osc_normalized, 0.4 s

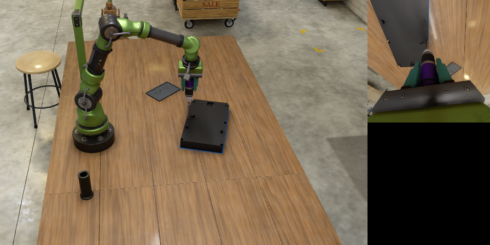R 401 60 957, 2 20 -98, -99 13 0, 39. Camera 143 -1389 1902, 13 78 -61, 99 -14 3

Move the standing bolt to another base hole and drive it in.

[-0.004, 0.005, 0.002, -0.002, 0.001, 0.430, 0.99]
